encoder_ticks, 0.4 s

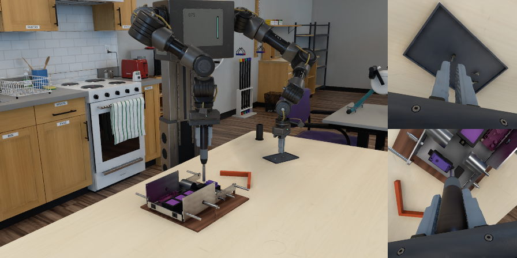R joints 86 27 -121 88 -58 -3 -8, 529 -247 202, 0 -1 -100, -34 -94 1, 30. L joints 51 38 -100 91 -54 -30 -16, 386 278 40, 0 0 -100, 47 -88 0, 10. Torso joints 928. Base. Camera 1646 -928 602, -84 48 -26, 50 87 -2
3027,2355,677,3054,1386,2018,1954,30,2629,2482,909,3084,1437,1705,1864,10,928,0,0,2048

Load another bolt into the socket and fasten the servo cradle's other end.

3017,2349,675,3039,1393,2017,1947,0,2618,2473,897,3057,1465,1711,1810,10,928,0,0,2048
